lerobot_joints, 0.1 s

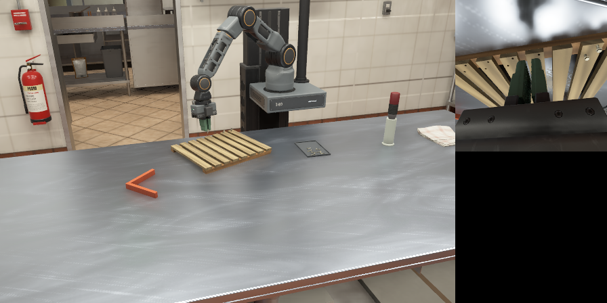R joints 63 46 95 13 39 -94, 307 -427 64, 14 4 -99, -36 93 -1, 6. Torso joints 496. Base. Camera 1879 -715 638, -89 22 -40, 24 97 -2
{"j1.pos": 62.7, "j2.pos": 46.2, "j3.pos": 95.2, "j4.pos": 13.1, "j5.pos": 38.5, "j6.pos": -94.4, "grip.pos": 7, "t1.pos": 496.0, "forward.pos": 0.0, "left.pos": 0.0, "turn_left.pos": 0.0}

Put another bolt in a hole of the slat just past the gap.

{"j1.pos": 62.8, "j2.pos": 47.4, "j3.pos": 95.2, "j4.pos": 13.8, "j5.pos": 37.2, "j6.pos": -94.7, "grip.pos": 0, "t1.pos": 496.0, "forward.pos": 0.0, "left.pos": 0.0, "turn_left.pos": 0.0}
